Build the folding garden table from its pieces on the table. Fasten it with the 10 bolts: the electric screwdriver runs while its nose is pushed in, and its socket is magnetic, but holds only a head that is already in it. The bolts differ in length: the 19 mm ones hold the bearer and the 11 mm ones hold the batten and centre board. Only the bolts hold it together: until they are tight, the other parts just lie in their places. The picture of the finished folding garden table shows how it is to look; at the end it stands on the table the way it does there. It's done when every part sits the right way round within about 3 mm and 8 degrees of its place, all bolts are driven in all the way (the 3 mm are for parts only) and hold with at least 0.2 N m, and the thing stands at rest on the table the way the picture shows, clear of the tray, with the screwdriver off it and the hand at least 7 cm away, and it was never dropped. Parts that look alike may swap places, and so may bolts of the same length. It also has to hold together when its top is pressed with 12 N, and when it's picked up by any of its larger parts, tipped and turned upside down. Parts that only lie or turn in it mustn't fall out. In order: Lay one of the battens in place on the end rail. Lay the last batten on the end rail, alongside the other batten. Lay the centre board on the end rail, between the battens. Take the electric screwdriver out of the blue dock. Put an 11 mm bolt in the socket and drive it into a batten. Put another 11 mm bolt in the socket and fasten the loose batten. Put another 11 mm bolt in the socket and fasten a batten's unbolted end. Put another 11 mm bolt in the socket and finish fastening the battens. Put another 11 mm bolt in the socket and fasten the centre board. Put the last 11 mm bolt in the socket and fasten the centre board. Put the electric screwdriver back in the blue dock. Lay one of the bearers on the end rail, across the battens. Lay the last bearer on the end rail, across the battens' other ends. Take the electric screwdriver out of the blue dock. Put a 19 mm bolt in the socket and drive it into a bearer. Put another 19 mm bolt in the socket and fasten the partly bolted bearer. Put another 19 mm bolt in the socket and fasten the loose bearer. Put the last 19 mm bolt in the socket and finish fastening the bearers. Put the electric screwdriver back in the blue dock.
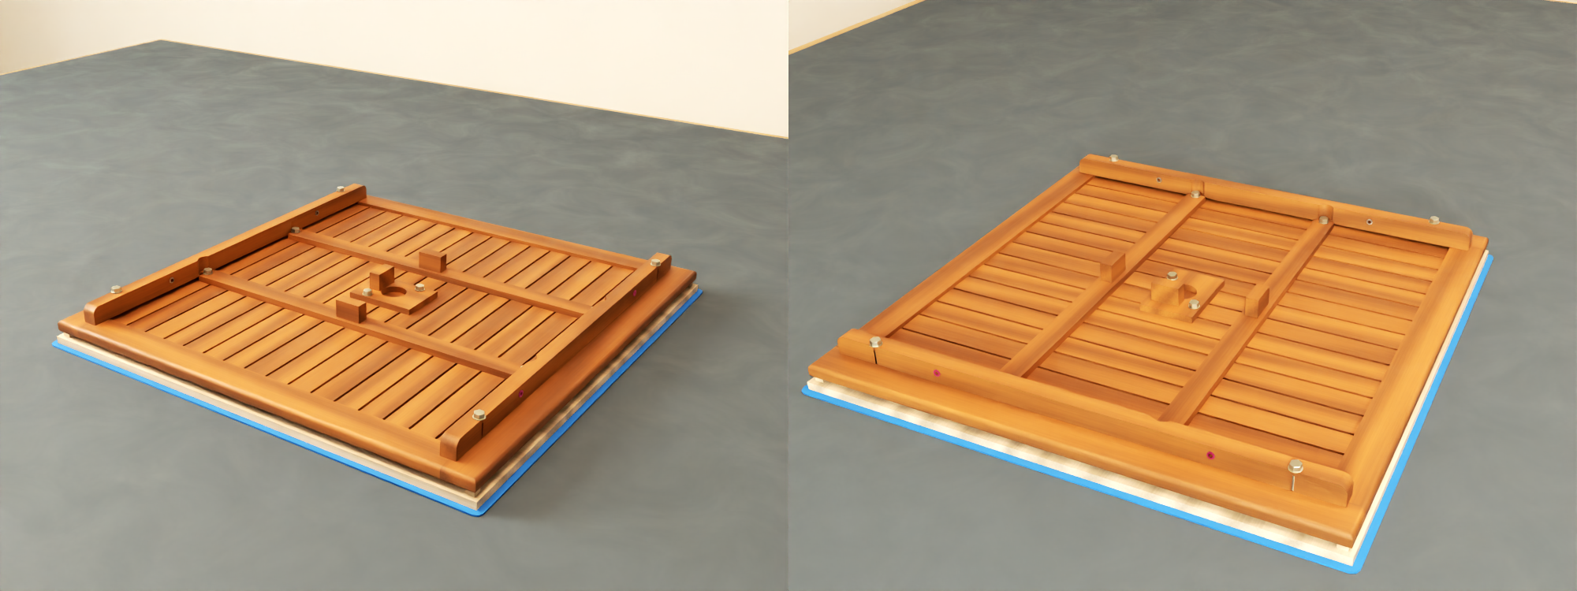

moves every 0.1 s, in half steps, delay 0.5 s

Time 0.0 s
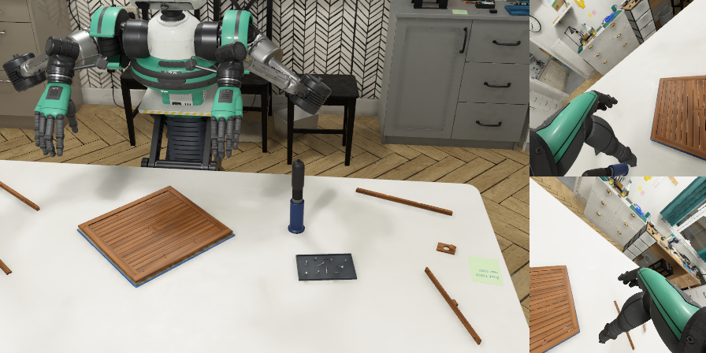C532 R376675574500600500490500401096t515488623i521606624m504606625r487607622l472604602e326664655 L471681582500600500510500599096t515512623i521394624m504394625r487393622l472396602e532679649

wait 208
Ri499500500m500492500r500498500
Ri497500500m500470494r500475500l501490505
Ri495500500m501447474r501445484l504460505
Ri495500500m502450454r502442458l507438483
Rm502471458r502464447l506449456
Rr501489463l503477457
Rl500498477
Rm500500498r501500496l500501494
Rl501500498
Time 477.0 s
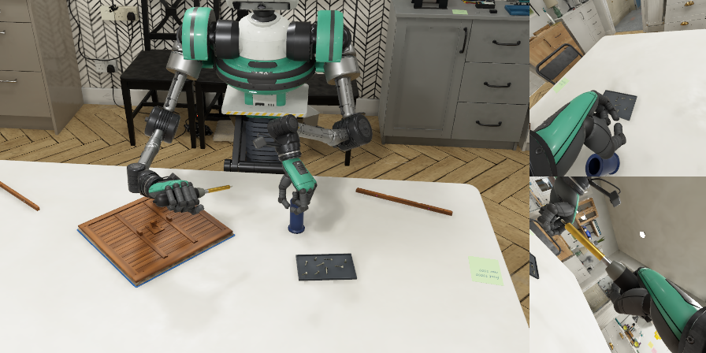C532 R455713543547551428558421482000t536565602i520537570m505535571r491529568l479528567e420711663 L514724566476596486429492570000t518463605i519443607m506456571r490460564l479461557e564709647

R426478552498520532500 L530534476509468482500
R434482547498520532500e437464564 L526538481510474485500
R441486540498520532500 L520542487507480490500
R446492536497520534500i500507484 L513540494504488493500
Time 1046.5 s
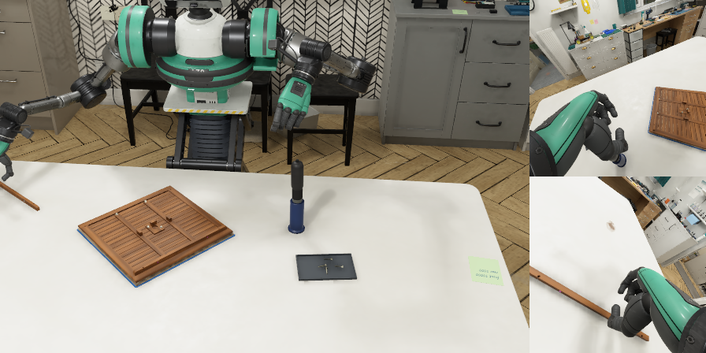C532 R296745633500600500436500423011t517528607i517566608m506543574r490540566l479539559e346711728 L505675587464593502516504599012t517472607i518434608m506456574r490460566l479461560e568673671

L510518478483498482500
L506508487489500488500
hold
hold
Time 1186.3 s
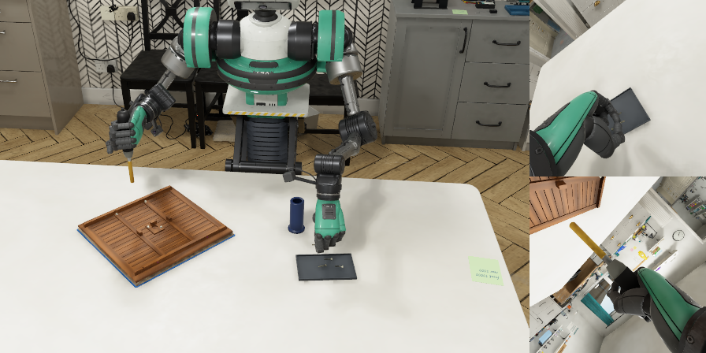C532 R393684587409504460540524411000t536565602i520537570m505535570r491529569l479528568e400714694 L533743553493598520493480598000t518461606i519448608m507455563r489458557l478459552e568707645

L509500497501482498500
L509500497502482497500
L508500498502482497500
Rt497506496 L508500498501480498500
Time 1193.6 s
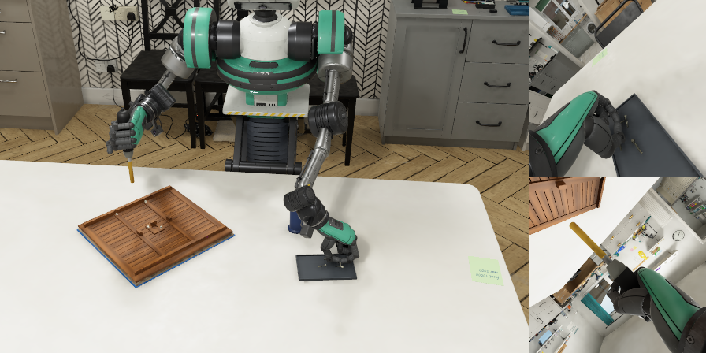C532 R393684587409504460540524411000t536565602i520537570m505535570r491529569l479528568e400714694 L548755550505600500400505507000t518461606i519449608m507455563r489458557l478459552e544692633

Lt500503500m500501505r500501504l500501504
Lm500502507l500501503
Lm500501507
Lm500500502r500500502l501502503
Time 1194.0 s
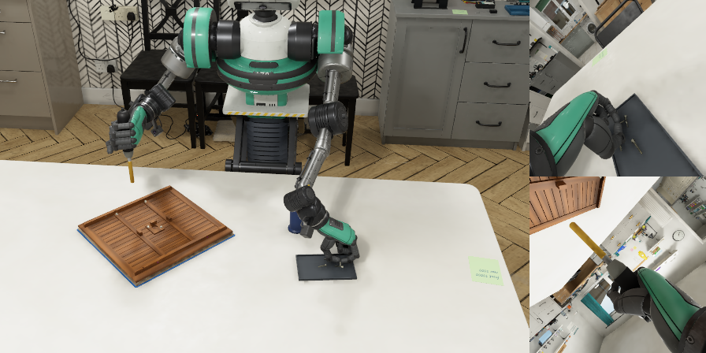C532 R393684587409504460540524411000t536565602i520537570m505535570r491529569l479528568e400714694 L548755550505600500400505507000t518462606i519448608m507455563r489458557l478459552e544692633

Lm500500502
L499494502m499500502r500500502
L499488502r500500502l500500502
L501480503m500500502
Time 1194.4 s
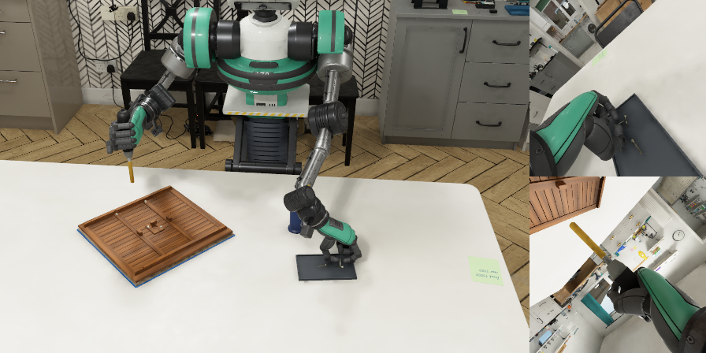C532 R393684587409504460540524411000t536565602i520537570m505535570r491529569l479528568e400714694 L548755550505600500400505507002t518466606i518441608m507457569r490459561l478460555e544692633

L501476503r500500502l500499501
Ri499508483 L502478501
L500484500
Rt498506496 Lr500501501
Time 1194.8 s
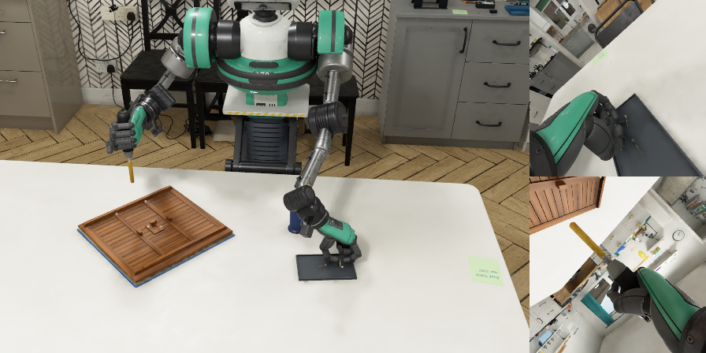C532 R393684587409504460540524411000t536565602i520537570m505535570r491529569l479528568e400714694 L548754550505600500400505507002t518466606i518441608m506457573r490459563l479462558e544692633

Ri500508483 Lm500499500
hold
hold
hold
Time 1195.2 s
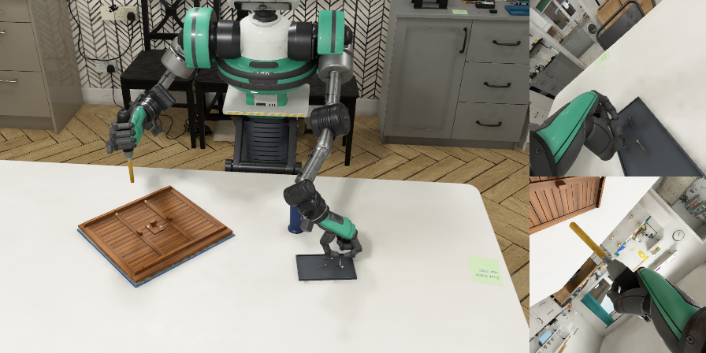C532 R393684587409504460540524411000t536565602i520537570m505535570r491529569l479528568e400714694 L548750551505600500400505507002t518466606i518440608m507457574r490459565l479461559e546693634

Ri501508483
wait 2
Rm500509482
L502498501
L502492501
L502484501t500501500i500498500
L500478500500506500500
Rt498505497r499512478 L500476500500514500500
L501480498500524500500
L501488498502532501500
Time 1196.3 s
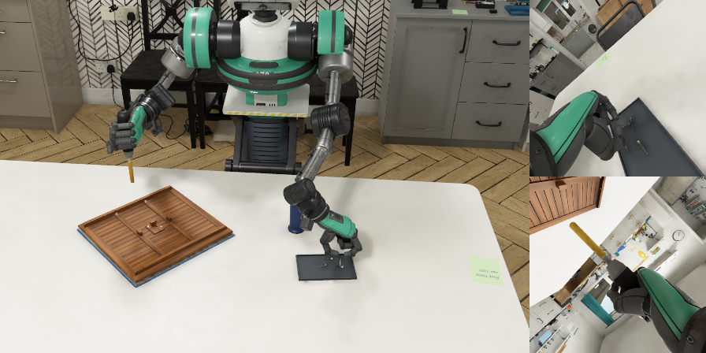C532 R393684587409504460540524411000t536565602i520537570m506535570r491529569l479528568e400714694 L548750550505600500400505507002t518466606i518440608m507456574r490460566l479461559e546693634

L503498499503536499500
L503500499500538500500
L500500500500540500500
L500500500502540501500e542520520
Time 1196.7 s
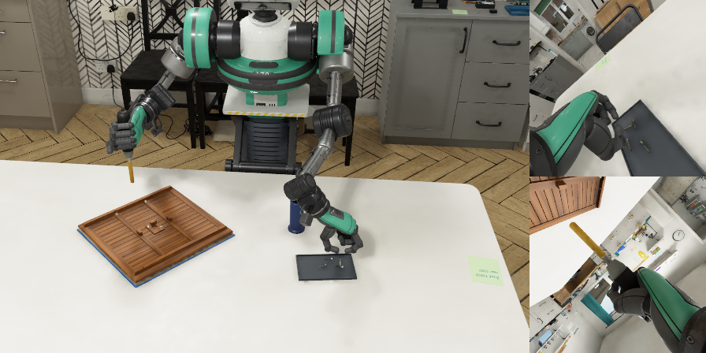C532 R393684587409504460540524411000t536565602i520537570m506535570r491529569l479528568e400714694 L548746550505600499401505511004t518467606i518439608m507456574r490460566l479461559e548695635

Rr498512478 L501500498502540501500
L502500497500538500500
L503502499500538500500
L501500498501538503500
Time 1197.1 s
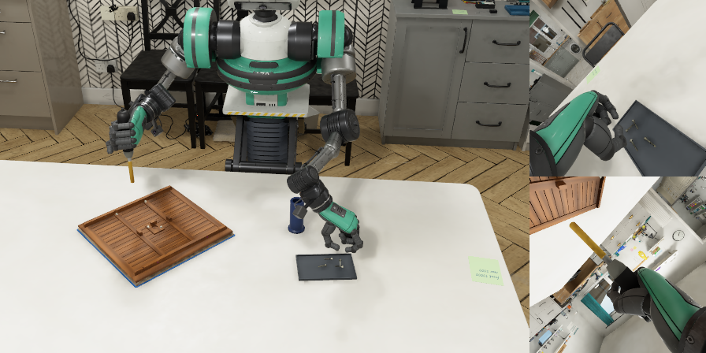C532 R393684587409504460540524412000t537565602i520537570m506535570r491529569l479528568e400714694 L548745550505600499406505535004t518467606i518439608m507456574r490460566l479461559e555701639

L503500499501540503500
Rm500509483 L501500498499540502500
L501502498499538502500
L501500498499538502500
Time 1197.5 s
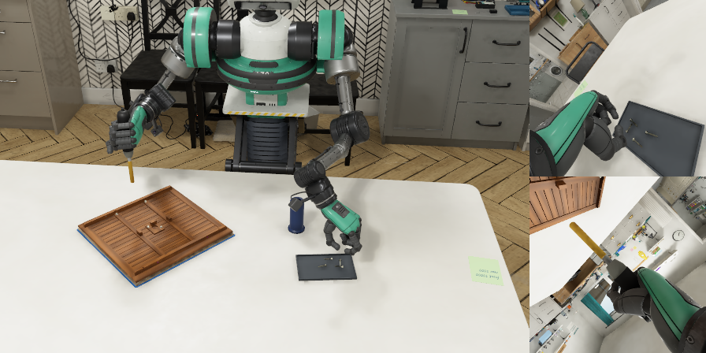C532 R393684587409504460540524411000t537565602i520537570m506535570r491529569l479528568e400714694 L548745550505600499419505559004t518467606i518439608m507456574r490460566l479461559e563705643

Rt497505497 L504500498502538501500
L503502499502538501500
L503502499501538503500
L503502499499540502500
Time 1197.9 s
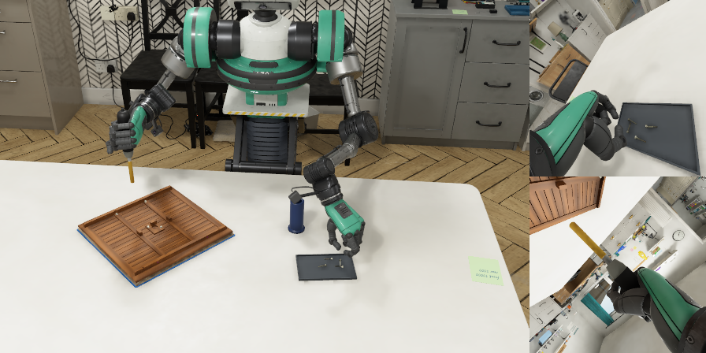C532 R393684587409504460540524412000t537565602i520537570m506535570r491529569l479528568e400714694 L548745549504600498436504577004t518467606i518439608m507456574r490460566l479461559e570708646

L501500498499540502500e535492508
L500502500499538502500
L503502499499538502500
L503500499499538502500
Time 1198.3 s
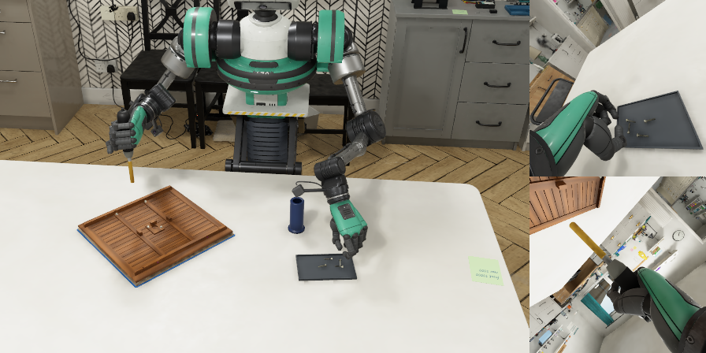C532 R393684587409504460540524412000t536565602i520537570m506535570r491529569l479528568e400714694 L549745549503600498458503591004t518467606i518439608m507456574r490460566l479461559e576708649

Rm499509483 L501500498501538503500
L501502498501538503500
L502502497499540502500
L504502498499540502500
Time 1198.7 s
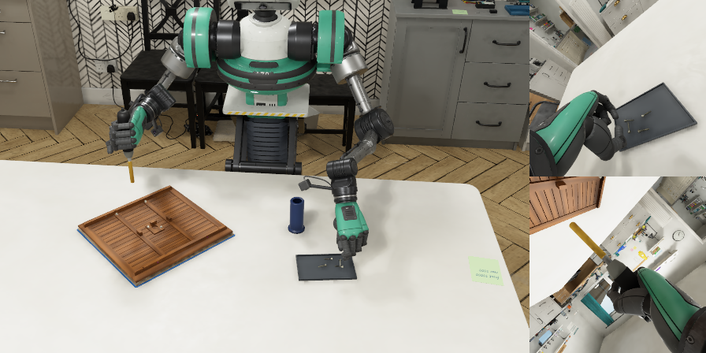C532 R393684587409504460540524412000t536565602i520537570m506535570r491529569l479528568e400714694 L549746548501600497488503599004t518467606i518439608m507456574r490460566l479461559e582707651

L501500498499540502500
Ri500508483 L501502498499538502500
L501502498499538502500
Rm500509483 L501502498499538502500
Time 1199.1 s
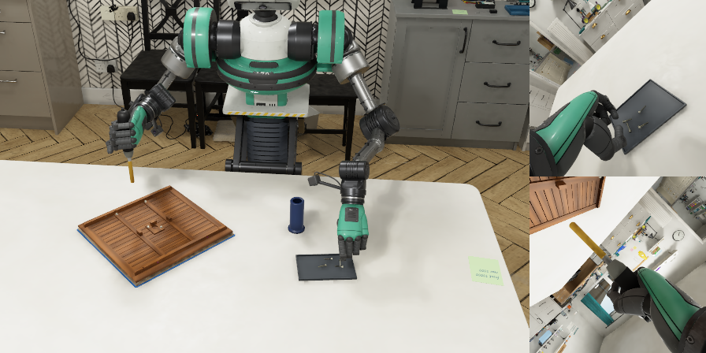C532 R393684587409504460540524411000t536565602i520537570m505535570r491529569l479528568e400714694 L549746548500600497515503599004t518467606i518439608m507456574r490460566l479461559e586705651

L501502498500540500500
L501502498500540500500
L501502498500540500500
L501502498499538502500
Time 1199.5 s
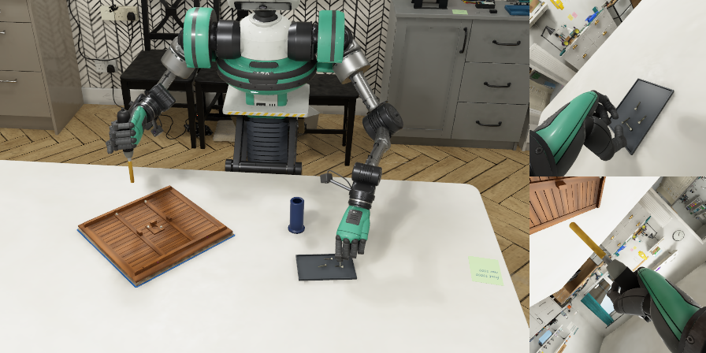C532 R393684587409504460540524412000t536565602i520537570m505535570r491529569l479528568e400714694 L549747548498600497538503592004t518467606i518439608m507456574r490460566l479461559e587703650

L502502497499538502500
L501504498497536501500
L501502498498530499500
L500500500500522500500
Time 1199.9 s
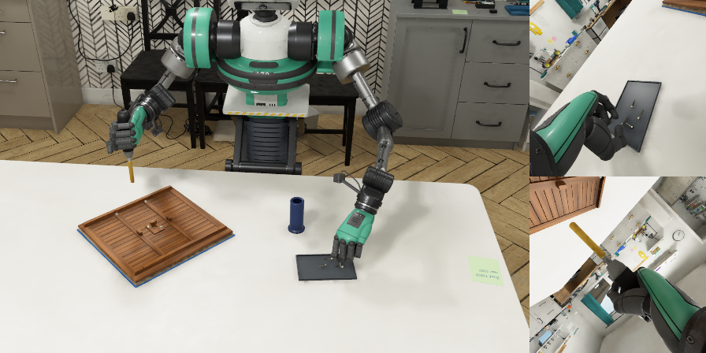C532 R393684587409504460540524412000t536565602i520537570m505535570r491529569l479528568e400714694 L549748547497600498564504577004t518467606i518439608m507456574r490460566l479461559e586700647

L500498500500512500500
hold
Rt498506497
hold
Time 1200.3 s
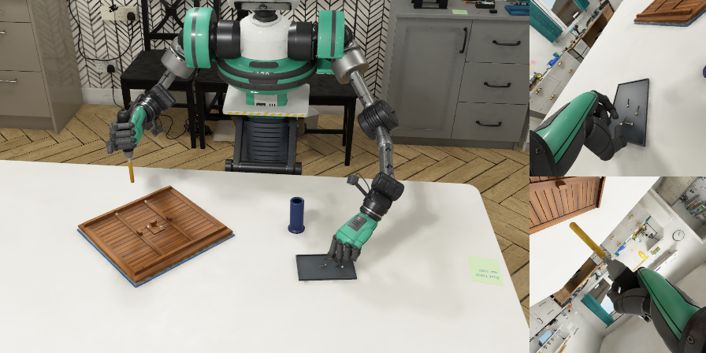C532 R393684587409504460540524411000t536565602i520537570m505535570r491529569l479528568e400714694 L549748546496600498580505560004t518467606i518439608m507456574r490460566l479461559e581696641

hold
hold
hold
hold
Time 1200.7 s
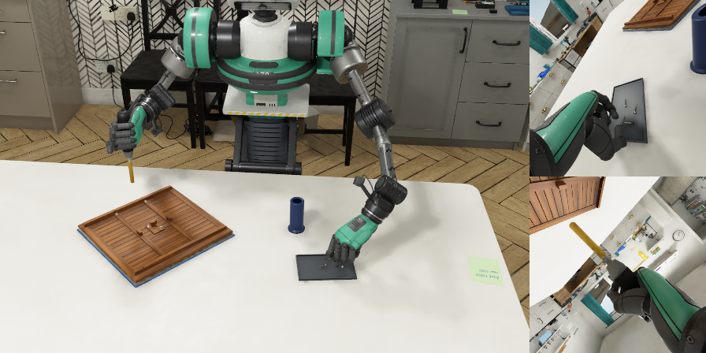C532 R393684587409504460540524411000t536565602i520537570m505535570r491529569l479528568e400714694 L549749546496600498587505548004t518467606i518439608m507456574r490460566l479461559e579694639

Rr499512478
hold
Rm500509483
hold
hold
hold
Rl498512476
hold
Rr498512478
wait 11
Rt498506496
hold
hold
hold
hold
hold
hold
Rl499513476
hold
hold
hold
hold
L501502503
L498506506501502498500
Rt497506497l498512477 L495512511503504495500
L491516513504506493500
L492518512504504493500
L495518508503502495500
L498516506
Rl498512477 L501512503
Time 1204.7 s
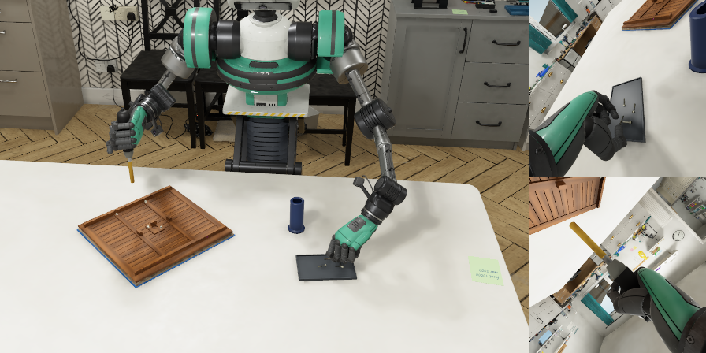C532 R393684587409504460540524411000t537565602i520537570m505535570r491529569l479528568e400714694 L549749547496600498588504548004t518467606i518439608m507456574r490460566l479461559e579694639

L500508500
L498506499
hold
L499504502
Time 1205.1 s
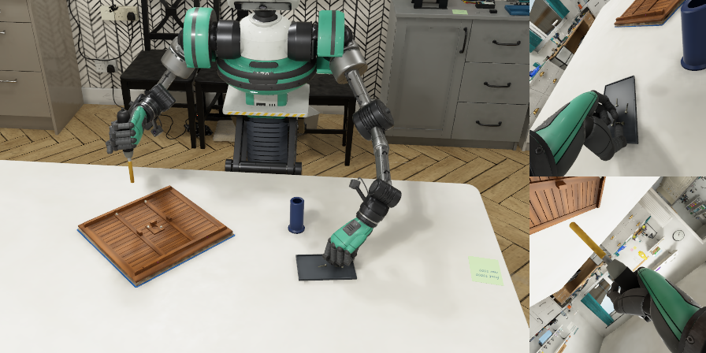C532 R393684587409504460540524411000t536565602i520537570m505535570r491529569l479528568e400714694 L548753549501600501589499546004t518467606i518439608m507456574r490460566l479461559e578695639

hold
Rr499512478 Li499499501
hold
Li499499502
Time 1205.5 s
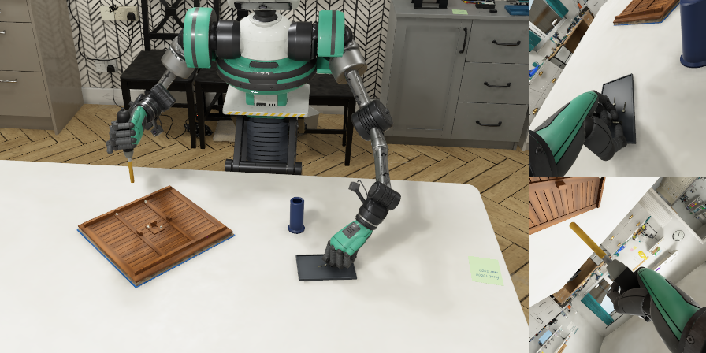C532 R393684587409504460540524411000t536565602i520537570m505535570r491529569l479528568e400714694 L548755549500600501589499546004t518467606i518439607m507456574r490460566l479461559e577695639

Rt498506496 Li499498502
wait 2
Lt500497500i500502501
L501502503t500496501i500504501
Rr498512478
Lt500497500i501505500
Li501505500
L502502501t500498500i501505500
Lt500498500
Lt500501499i499500500
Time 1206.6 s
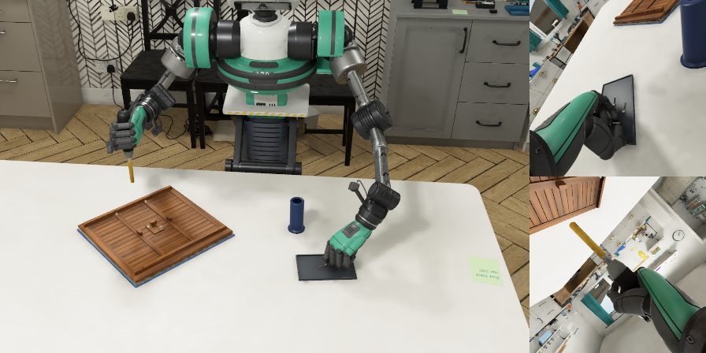C532 R393684587409504460540524411000t536565602i520537570m505535570r491529569l479528568e400714694 L547755549500600501589499546001t518465606i518441608m507456574r490460566l479461559e577695639

Lt500498498i500501499m500500499r500500499
Lt500497498i500503498m500500497r500500497l501500498
hold
Lm500500497r500500497l501500497
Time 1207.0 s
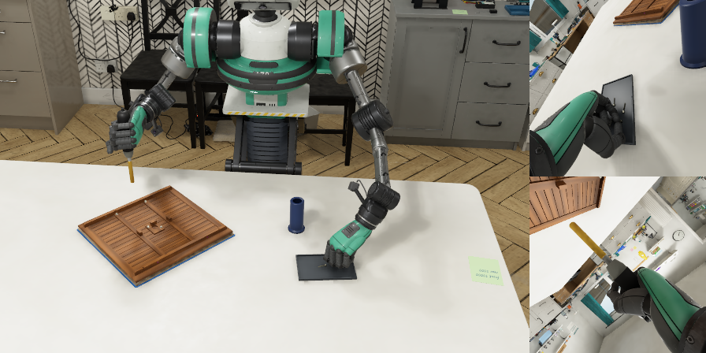C532 R393684587409504460540524411000t536565602i520537570m505535570r491529569l479528568e400714694 L548755549500600501589499546000t518462606i519447607m507456574r490460566l479461559e577695639

Lm500500497r500500497
Lm500500497l500500498
Lm500500497r500500497l500500498
Rt497506497 Lm500500497l500499498
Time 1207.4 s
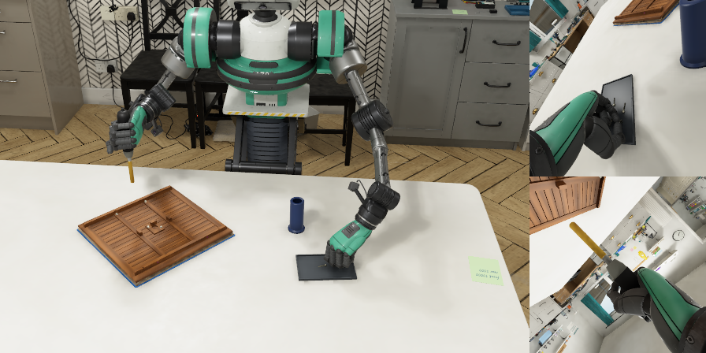C532 R393684587409504460540524411000t536565602i520537570m505535570r491529569l479528568e400714694 L548755549500600501589499546000t518462606i519448607m507456573r490460565l479461559e577695639

L502500501m500500497r500499497l500499498
Lm500500497l500499498
L502498501m500499498
L501494503r500499499l500499499
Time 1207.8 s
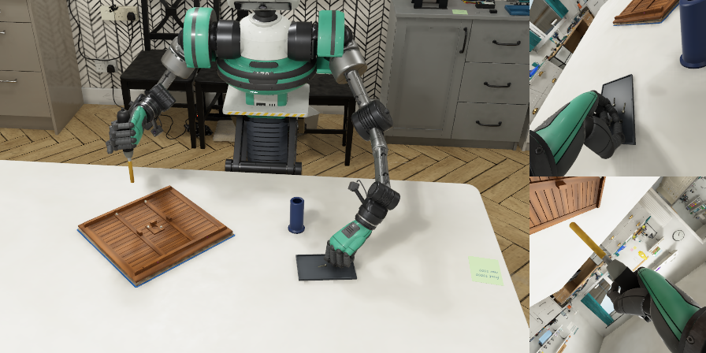C532 R393684587409504460540524411000t536565602i520537570m505535570r491529569l479528568e400714694 L548755549501600501589499546000t518461606i519448607m507456569r490460561l479461555e577695639

L499488502
L500484500i501504498r500499499
L501482498r500499499
L501480498t501497499
